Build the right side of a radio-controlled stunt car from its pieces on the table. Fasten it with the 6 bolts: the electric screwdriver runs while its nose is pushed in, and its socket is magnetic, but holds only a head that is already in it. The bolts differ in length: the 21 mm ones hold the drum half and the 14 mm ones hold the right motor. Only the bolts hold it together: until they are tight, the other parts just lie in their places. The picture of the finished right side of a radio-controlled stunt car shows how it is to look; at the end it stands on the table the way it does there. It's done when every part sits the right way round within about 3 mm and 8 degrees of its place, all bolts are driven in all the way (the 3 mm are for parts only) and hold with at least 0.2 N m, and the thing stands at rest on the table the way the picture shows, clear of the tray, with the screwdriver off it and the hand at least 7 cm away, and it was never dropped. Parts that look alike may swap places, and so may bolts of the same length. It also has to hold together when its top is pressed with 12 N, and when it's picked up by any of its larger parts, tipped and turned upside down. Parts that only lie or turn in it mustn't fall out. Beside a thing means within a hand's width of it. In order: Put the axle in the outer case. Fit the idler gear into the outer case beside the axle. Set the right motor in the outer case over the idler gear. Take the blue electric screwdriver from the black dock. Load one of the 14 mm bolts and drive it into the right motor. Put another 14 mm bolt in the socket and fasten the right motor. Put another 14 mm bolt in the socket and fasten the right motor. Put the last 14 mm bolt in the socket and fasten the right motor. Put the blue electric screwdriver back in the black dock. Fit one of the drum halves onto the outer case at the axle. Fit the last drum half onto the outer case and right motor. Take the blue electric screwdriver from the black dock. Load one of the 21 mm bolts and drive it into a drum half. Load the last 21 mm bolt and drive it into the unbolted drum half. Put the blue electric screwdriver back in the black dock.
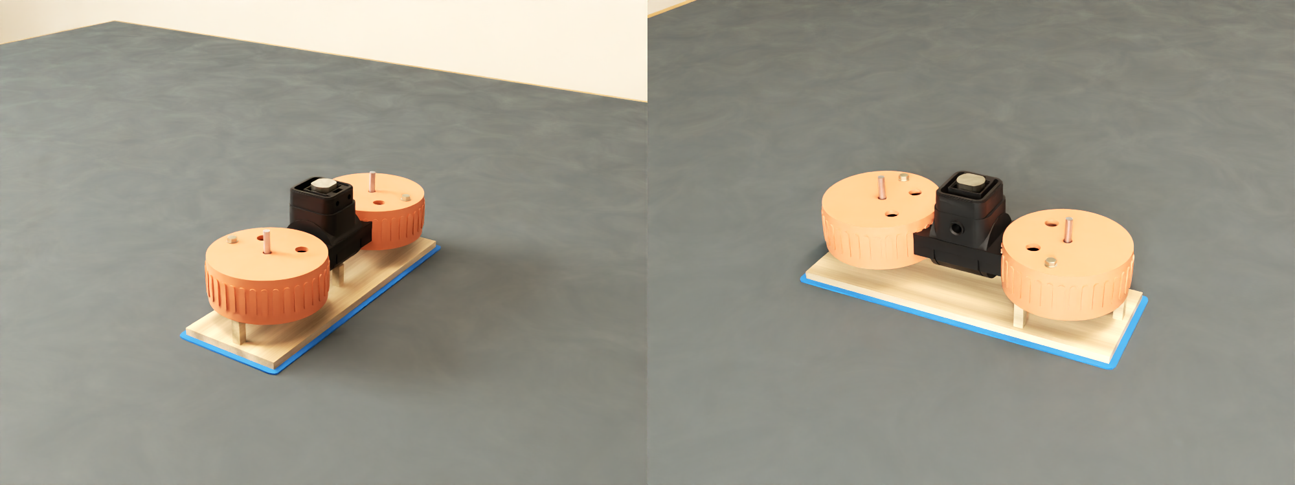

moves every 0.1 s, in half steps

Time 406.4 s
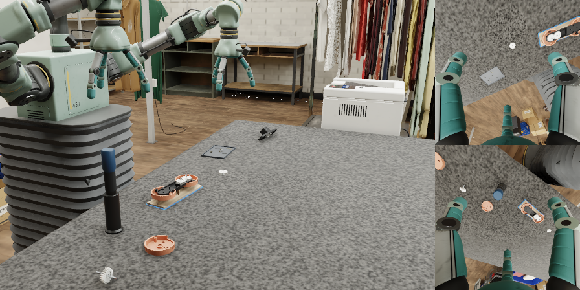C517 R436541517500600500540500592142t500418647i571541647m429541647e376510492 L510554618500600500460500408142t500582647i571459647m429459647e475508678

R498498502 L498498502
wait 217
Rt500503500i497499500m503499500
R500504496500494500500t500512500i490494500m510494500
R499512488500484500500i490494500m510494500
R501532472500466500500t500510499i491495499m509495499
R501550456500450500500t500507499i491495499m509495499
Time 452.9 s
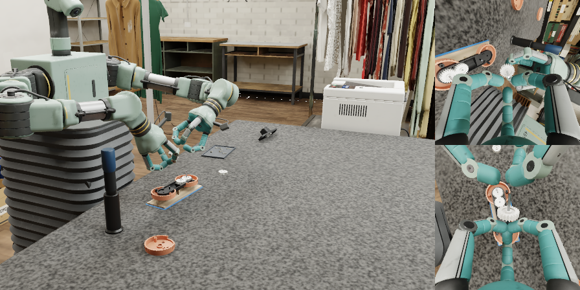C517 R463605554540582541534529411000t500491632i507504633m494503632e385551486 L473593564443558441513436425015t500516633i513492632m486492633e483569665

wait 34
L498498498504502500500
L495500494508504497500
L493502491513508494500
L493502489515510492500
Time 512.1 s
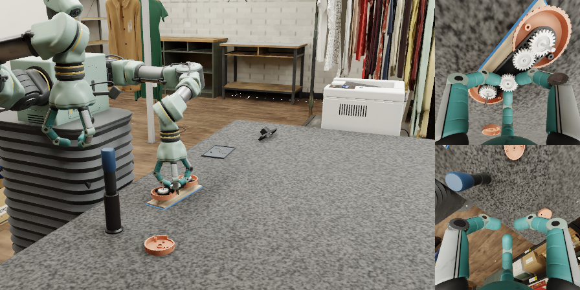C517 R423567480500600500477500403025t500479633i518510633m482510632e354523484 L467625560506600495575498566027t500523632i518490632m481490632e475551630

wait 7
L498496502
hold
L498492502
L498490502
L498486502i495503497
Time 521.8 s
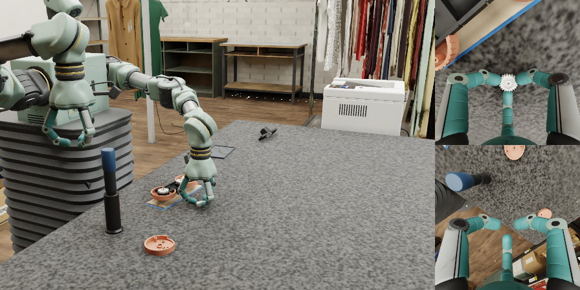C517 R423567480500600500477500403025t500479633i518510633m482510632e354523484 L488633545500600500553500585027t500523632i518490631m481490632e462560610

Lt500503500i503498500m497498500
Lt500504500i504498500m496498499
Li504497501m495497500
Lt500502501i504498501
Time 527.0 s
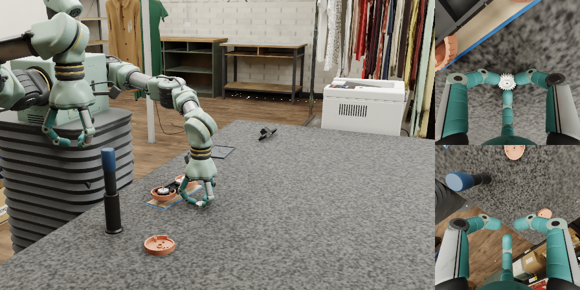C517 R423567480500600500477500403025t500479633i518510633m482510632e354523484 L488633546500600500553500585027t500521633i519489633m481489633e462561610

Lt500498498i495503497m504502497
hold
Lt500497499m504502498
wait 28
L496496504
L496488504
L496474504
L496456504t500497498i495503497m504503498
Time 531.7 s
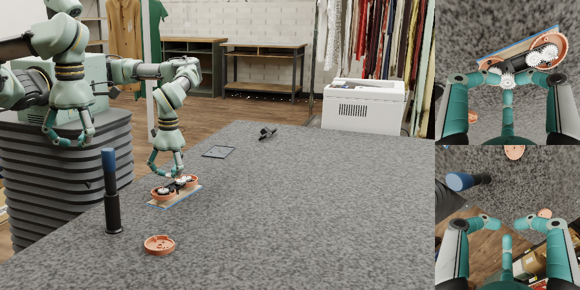C517 R423567480500600500477500403025t500479633i518510633m482510632e354523484 L464616557500600500541500591026t500521632i518490632m482490633e473546627

L491532507
L494522503
hold
hold
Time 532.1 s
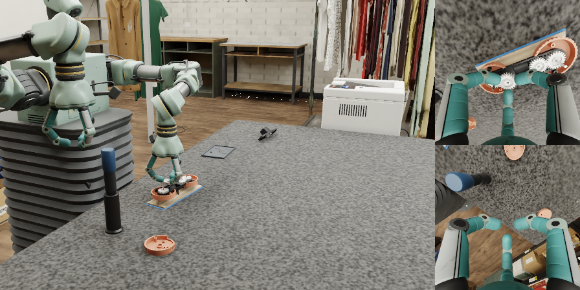C517 R423567480500600500477500403025t500479633i518510633m482510632e354523484 L463620558499600501541500591026t500521632i518490632m482490633e473549626

hold
hold
Lm506503497
hold
hold
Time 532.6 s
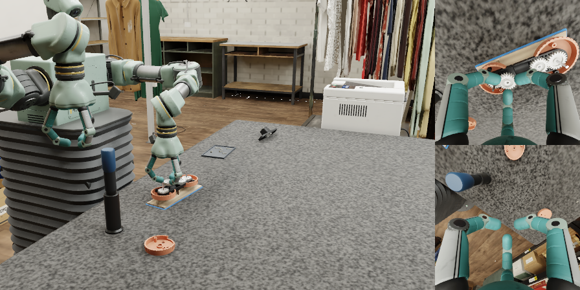C517 R423567480500600500477500403025t500479633i518510633m482510632e354523484 L463621558499600501541500591026t500521632i518489632m482490633e473549626

hold
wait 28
L500502502498502498500
L502506502498506498500
L504510504498508498500
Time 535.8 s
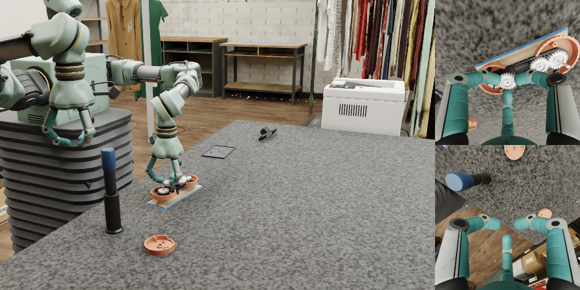C517 R423567480500600500477500403025t500479633i518510633m482510632e354523484 L463621558500600500542500591026t500521632i518489632m482490633e474549626

L504510504498508498500
L504508504
L500506502
L500504502
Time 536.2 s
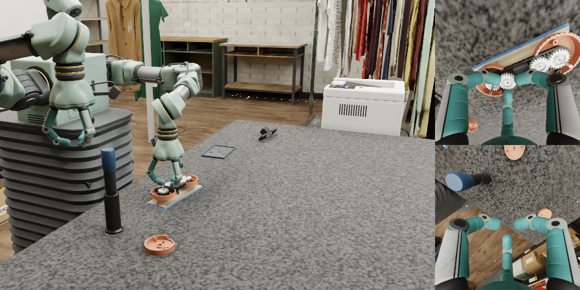C517 R423567480500600500477500403025t500479633i518510633m482510632e354523484 L464623558500600499544500590026t500521632i518489632m482490633e474550627

hold
L500502502498496500500
L500500502498494500500
L500500502498496500500
L500498502500504498500
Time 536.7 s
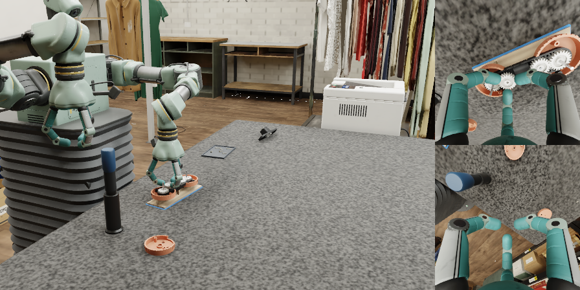C517 R423567480500600500477500403025t500479633i518510633m482510632e354523484 L463623558500600499543501590026t500521632i519490632m482490633e474551627

L500498502500508498500
L498498502500510498500
L498498502500500500500
L500500502500490500500
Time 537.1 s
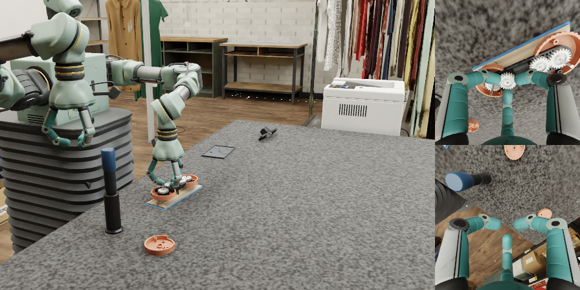C517 R423567480500600500477500403025t500479633i518510633m482510632e354523484 L463623558501600499546501589026t500521632i519490632m482490633e474551627

L500500502500494500500
L500498502500504500500
hold
L500498502500502500500
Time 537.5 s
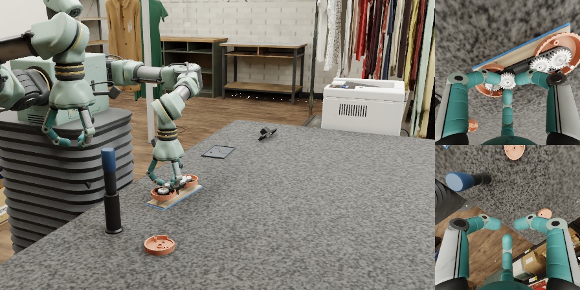C517 R423567480500600500477500403025t500479633i518510633m482510632e354523484 L463623558501600499545501589026t500521632i519490632m482490633e474551627

L500500502500494500500
L500500502500490500500
hold
L500500502500492500500
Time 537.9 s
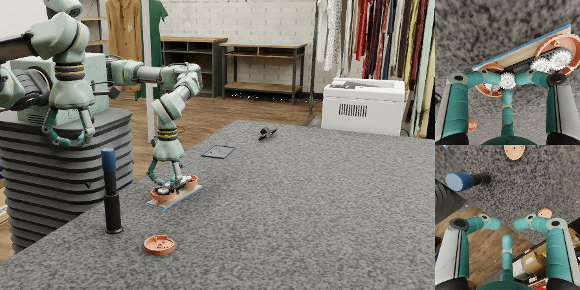C517 R423567480500600500477500403025t500479633i518510633m482510632e354523484 L464623558501600499542501591026t500521632i519490632m482490632e474551627

hold
L498502500
hold
Li493503497m505504497
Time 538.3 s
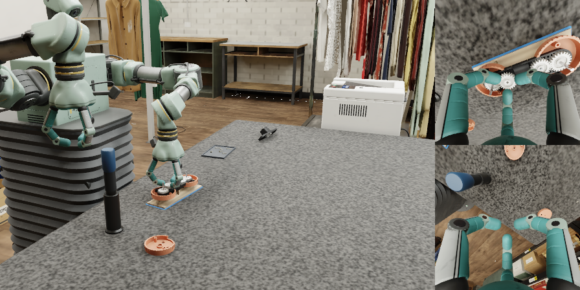C517 R423567480500600500477500403025t500479633i518510633m482510632e354523484 L463623558501600499540501591026t500522633i519490632m482490632e474551627

Li493502497
L498498502
hold
hold
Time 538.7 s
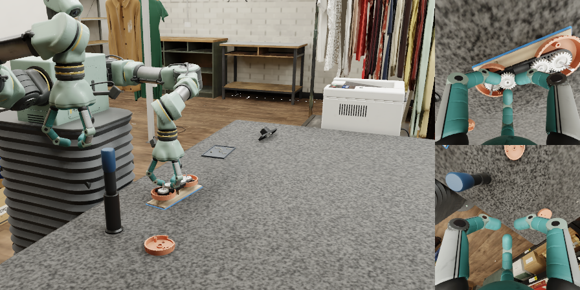C517 R423567480500600500477500403025t500479633i518510633m482510632e354523484 L463623558501600499540501591026t500522633i519490632m482490632e474551627

hold
Li494502497
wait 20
Lt500494496
hold
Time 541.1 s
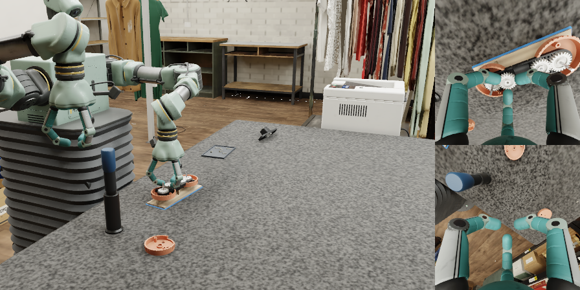C517 R423567480500600500477500403025t500479633i518510633m482510632e354523484 L463623558501600499540501591026t500522633i519490632m482490632e474551627

hold
hold
Li495502498
L500498502
hold
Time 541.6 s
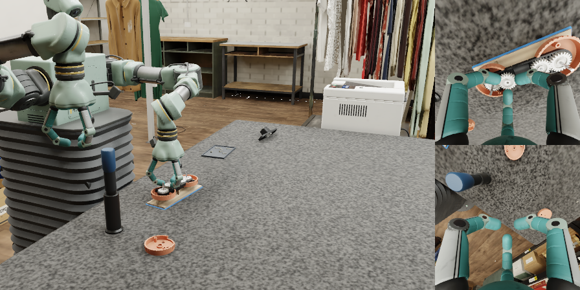C517 R423567480500600500477500403025t500479633i518510633m482510632e354523484 L463623558501600499540501591026t500522632i518490632m482490633e474551627

hold
hold
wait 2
L500498502502500500500
L500498500504500498500
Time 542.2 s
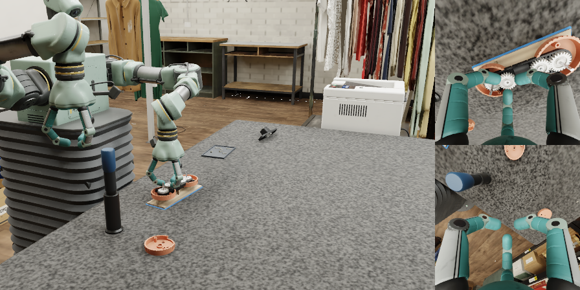C517 R423567480500600500477500403025t500479633i518510633m482510632e354523484 L463623558500600499540501591026t500522632i519490632m482490633e474551627

L500500500506504497500
L500500502504510498500
L500500502502514500500
L498498502500514500500
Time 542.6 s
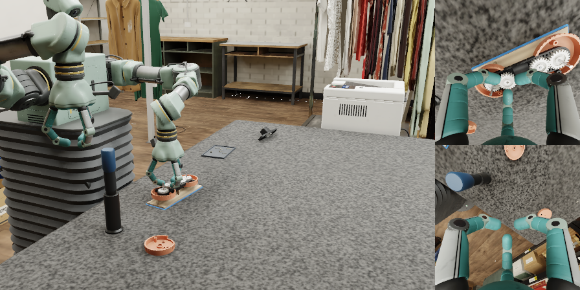C517 R423567480500600500477500403025t500479633i518510633m482510632e354523484 L464623558501600501544498590026t500521632i519489632m482490632e473550626

L498498500500504500500
L498500500500490500500
L498500500500492500500i494503497
L500498500500504500500
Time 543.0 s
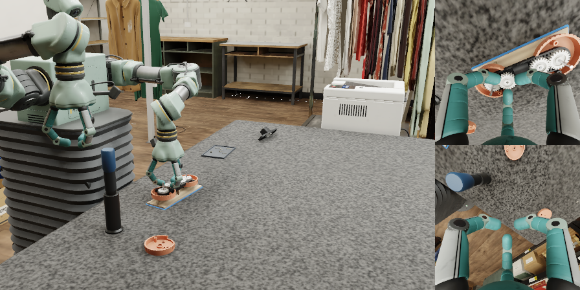C517 R423567480500600500477500403025t500479633i518510633m482510632e354523484 L464623558501600501543498590026t500522632i519490632m482490632e473550626

L500498502
L500500502500506500500
L500500502500496498500
L498498502500488498500
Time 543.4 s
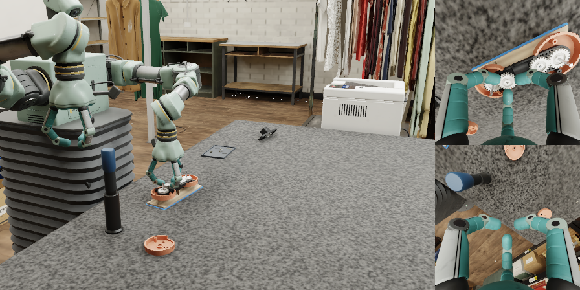C517 R423567480500600500477500403025t500479633i518510633m482510632e354523484 L464623558501600501545498589026t500522632i519489632m482490632e473550625

L498498502500494500500
L498500500500506500500
L498500500500508500500
L498500502500498500500
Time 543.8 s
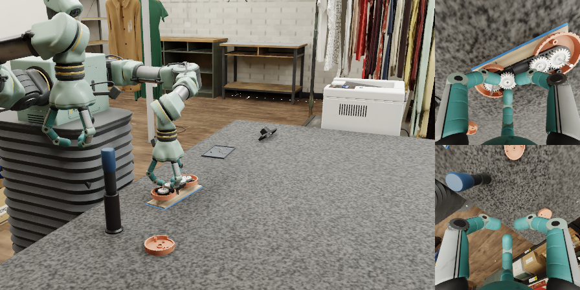C517 R423567480500600500477500403025t500479633i518510633m482510632e354523484 L463623558501600502545498589026t500522632i519489632m482490632e473550625

L500500502500490500500
L500500500500488500500
Lm505503497
L498500500
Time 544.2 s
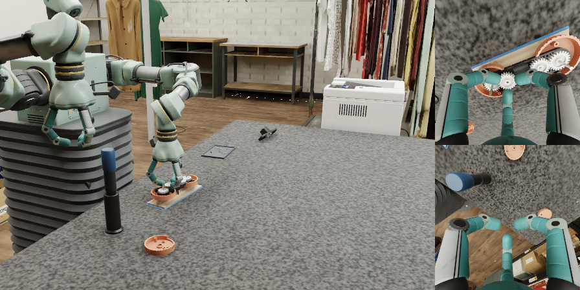C517 R423567480500600500477500403025t500479633i518510633m482510632e354523484 L464623558501600502541498591026t500522632i519490632m483490632e473550625

hold
hold
Lm504503498
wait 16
Li493502497
Lm503503498
hold
hold
hold
hold
hold
hold
hold
hold
hold
hold
hold
hold
Lm503503499
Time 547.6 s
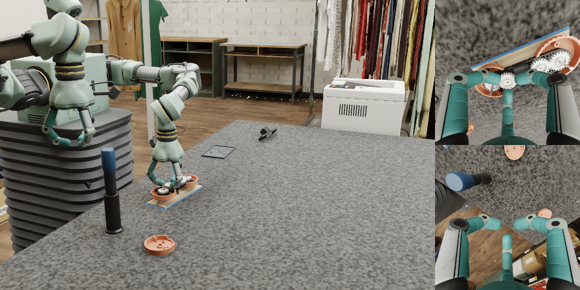C517 R423567480500600500477500403025t500479633i518510633m482510632e354523484 L463623558501600502540498591026t500522632i519490632m483490632e473551625

hold
hold
hold
L500500500502498498500
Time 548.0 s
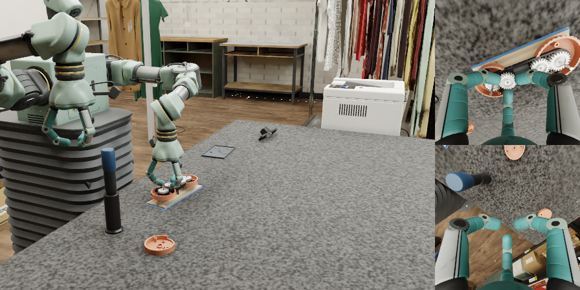C517 R423567480500600500477500403025t500479633i518510633m482510632e354523484 L463623558501600502540498591026t500522632i519490632m482491633e473551625

L500500500504496498500
L500500500506502497500
L500498500504510498500m504502498
L500498500502516498500
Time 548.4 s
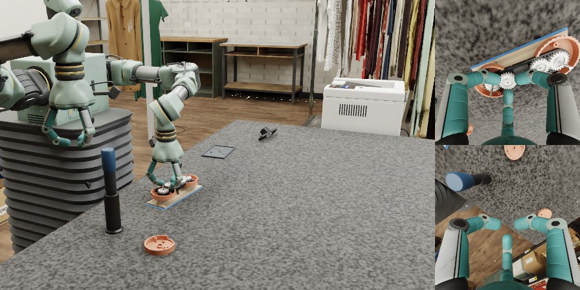C517 R423567480500600500477500403025t500479633i518510633m482510632e354523484 L463623558502600504541496591026t500522632i518490632m482491633e472550624

hold
L500500500500500500500
L500500500500486500500
L500500500500492500500
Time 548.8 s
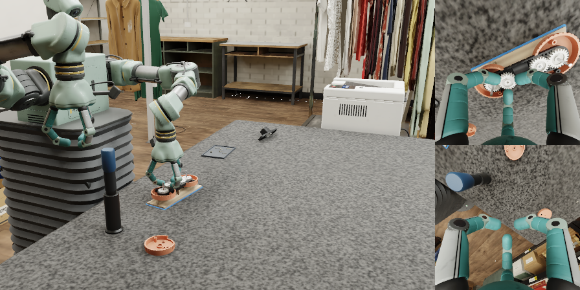C517 R423567480500600500477500403025t500479633i518510633m482510632e354523484 L463623558502600504543495590026t500522632i519490632m482491633e472550624

L500498500500506500500
hold
L500500502500506500500
L500500502500494498500i494503497
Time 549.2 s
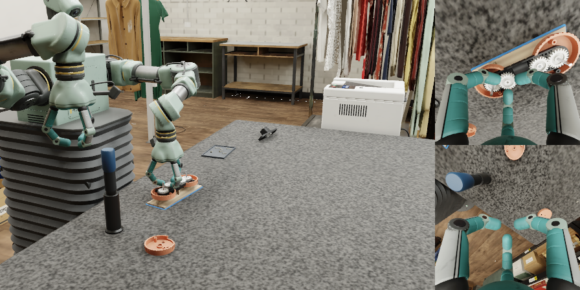C517 R423567480500600500477500403025t500479633i518510633m482510632e354523484 L463623558502600504545495589026t500522632i519490632m482491632e472550624

L498500502500488498500
L498498500500496500500
L498500500500510500500
L498500500500508500500
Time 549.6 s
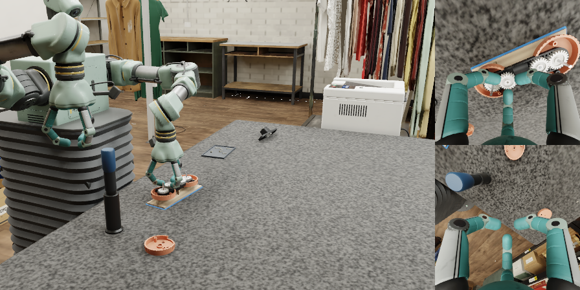C517 R423567480500600500477500403025t500479633i518510633m482510632e354523484 L463623558502600504542495591026t500522632i519490632m482491632e472550624

L500500500500498500500
L500500500500490500500
L500500500500488500500
hold
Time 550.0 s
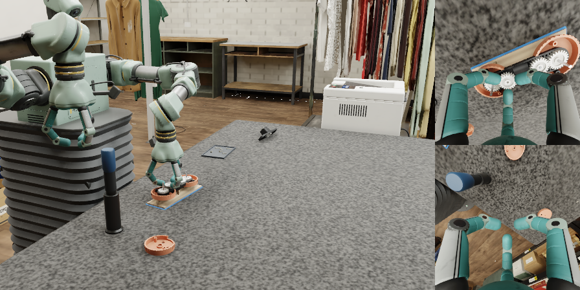C517 R423567480500600500477500403025t500479633i518510633m482510632e354523484 L463623558502600505541495591026t500522632i519490632m482491632e472550623

L500502500
Lm504501498
hold
Li494503498
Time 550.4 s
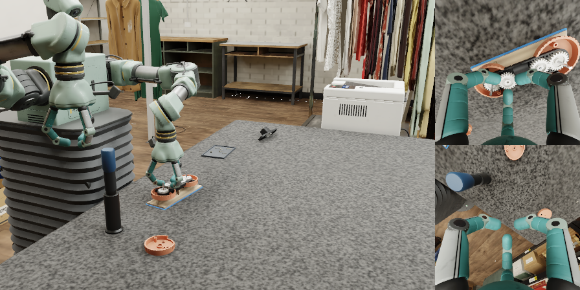C517 R423567480500600500477500403025t500479633i518510633m482510632e354523484 L464623558502600505539495592026t500522632i519490632m482491632e472550623

hold
hold
hold
hold
hold
hold
hold
hold
hold
hold
hold
hold
hold
hold
Lm503501499
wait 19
L500500500
L500500500500502498500
L500500500500508498500
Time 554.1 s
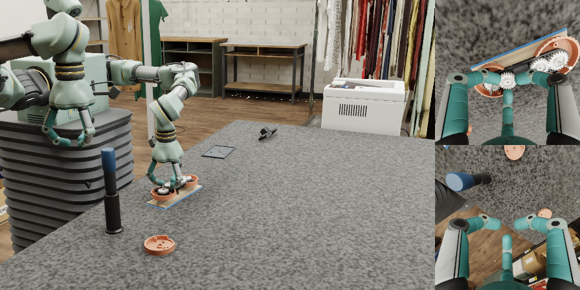C517 R423567480500600500477500403025t500479633i518510633m482510632e354523484 L464623558502600505539495592026t500522632i519490632m483491632e472550623

L500498500500516498500
L498498500500518498500
L498500500500514500500
L498500500500498500500
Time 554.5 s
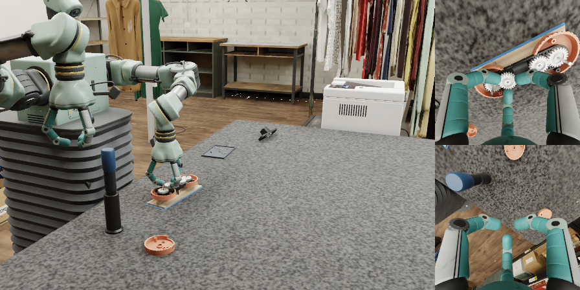C517 R423567480500600500477500403025t500479633i518510633m482510632e354523484 L463623558503600505546495589026t500522632i519490632m482491632e472549623

L498500498500486500500
L500498498500494500500
L500498500500508500500
hold
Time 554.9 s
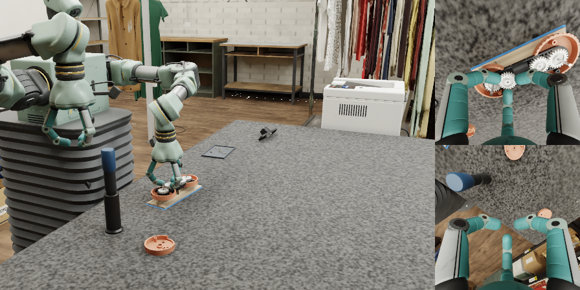C517 R423567480500600500477500403025t500479633i518510633m482510632e354523484 L463623558503600505544494589026t500522632i519490632m483490632e472549623

L500500502500506498500
L500500502500492498500
L498500502500486498500
L498498500500496500500
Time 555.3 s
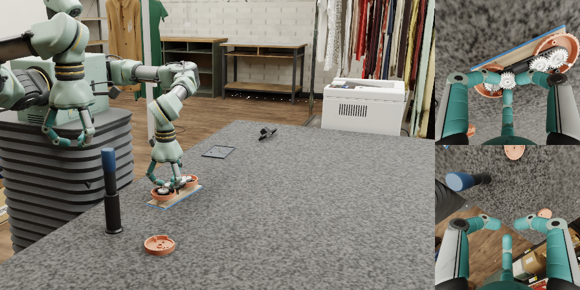C517 R423567480500600500477500403025t500479633i518510633m482510632e354523484 L464623558503600505543494590026t500522632i519490632m483490632e472549623

L498498498500510500500
L498500500500508500500
L500500500500498500500
L500500500500490500500m503502499
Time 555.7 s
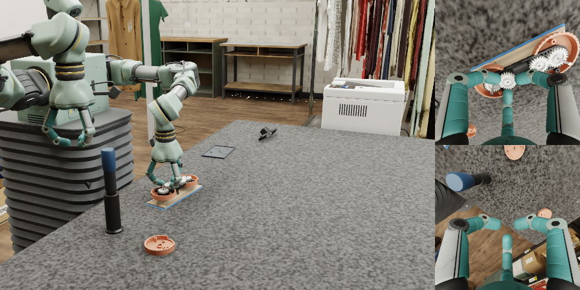C517 R423567480500600500477500403025t500479633i518510633m482510632e354523484 L463623558503600505544494590026t500522632i519490632m483490632e471549623

L500502500500488500500
hold
L498500500i493502497
Lm502502499
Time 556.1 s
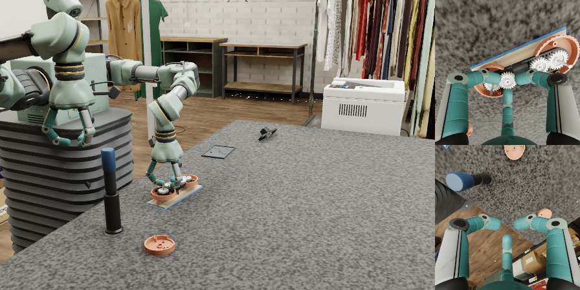C517 R423567480500600500477500403025t500479633i518510633m482510632e354523484 L464623558503600505540494591026t500522632i519490632m483491632e471550623

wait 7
Lm503501499
hold
Li494503498
hold
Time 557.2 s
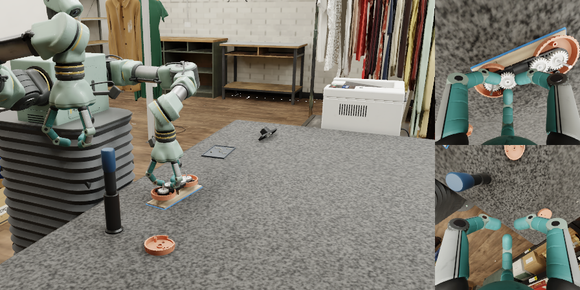C517 R423567480500600500477500403025t500479633i518510633m482510632e354523484 L463623558503600505540494591026t500522632i519490632m482491633e471549623

hold
hold
hold
hold
hold
hold
hold
hold
Li494503497
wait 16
L500500500498500498500
L500500500498504496500
